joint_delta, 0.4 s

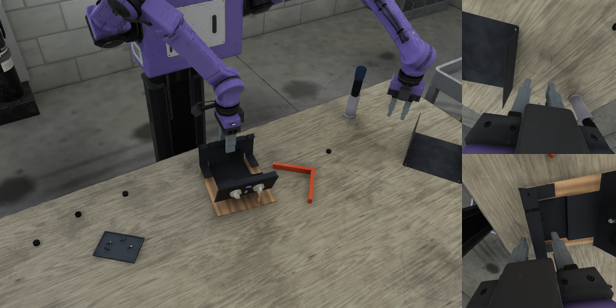R joints 131 0 40 115 -42 -43 6, 375 -23 104, 0 0 -100, 99 -16 0, 44. L joints 127 56 20 75 -37 -73 -36, 524 517 125, 0 0 -100, -80 -60 0, 30. Torso joints 739. Base. Camera 1193 -460 919, -64 35 -68, 48 88 1

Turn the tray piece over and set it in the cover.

L341425584243624421371500
